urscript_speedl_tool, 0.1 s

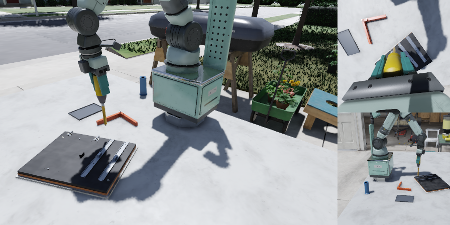R -226 295 692, 9 99 10, 72 0 -69, 39. Camera 527, 1 48 88, 100 -3 0

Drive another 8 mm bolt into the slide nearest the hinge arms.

speedl(in_tool([-0.161, 0.154, 0.002, 0.00, 0.00, 0.00]), a=5)
rq_move(175)
